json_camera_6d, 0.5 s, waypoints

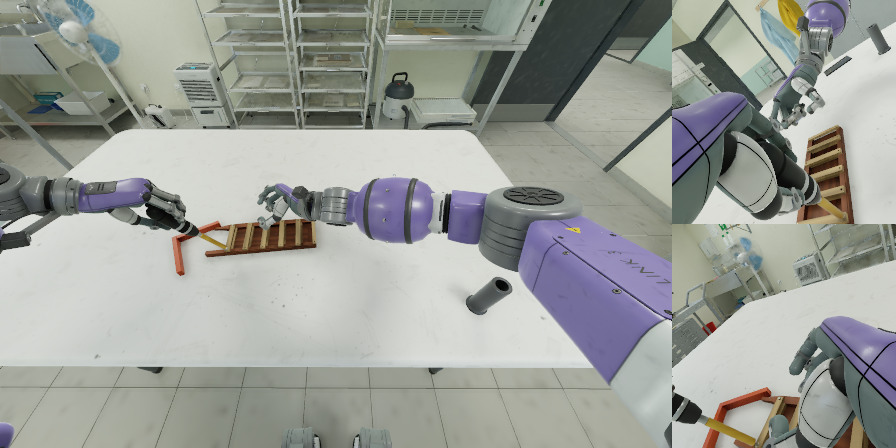R -192 -27 549, -85 47 24, -24 -75 62, 29, tips 16 17 107, 16 77 107, 6 44 74, -10 40 66. L -353 -9 485, 35 44 83, -84 54 7, 22, tips 15 -24 124, 23 -62 125, 6 -61 126, -10 -43 56. Base. Head 0 50. Camera 1307, 0 -64 -77
{"right": {"position": [-0.192, -0.027, 0.549], "rotation": [-0.470, -0.469, -0.748, -0.240, -0.747, 0.620], "gripper": 0.029, "thumb": [0.016, 0.017, 0.107], "index": [0.016, 0.077, 0.107], "middle": [0.006, 0.044, 0.074], "ring": [-0.010, 0.040, 0.066]}, "left": {"position": [-0.353, -0.009, 0.485], "rotation": [0.413, 0.723, -0.554, -0.841, 0.536, 0.072], "gripper": 0.022, "thumb": [0.015, -0.024, 0.124], "index": [0.023, -0.062, 0.125], "middle": [0.006, -0.061, 0.126], "ring": [-0.010, -0.043, 0.056]}, "base": [0.000, 0.000, 0.000], "head": [0.000, 0.873]}

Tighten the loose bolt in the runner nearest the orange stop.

{"right": {"position": [-0.192, -0.027, 0.549], "rotation": [-0.470, -0.469, -0.748, -0.240, -0.747, 0.620], "gripper": 0.028, "thumb": [0.016, 0.016, 0.107], "index": [0.015, 0.077, 0.107], "middle": [0.006, 0.044, 0.074], "ring": [-0.010, 0.040, 0.065]}, "left": {"position": [-0.352, -0.006, 0.487], "rotation": [0.413, 0.723, -0.553, -0.841, 0.536, 0.073], "gripper": 0.007, "thumb": [0.017, -0.047, 0.117], "index": [0.022, -0.052, 0.121], "middle": [0.006, -0.051, 0.122], "ring": [-0.010, -0.043, 0.056]}, "base": [0.000, 0.000, 0.000], "head": [0.000, 0.872]}
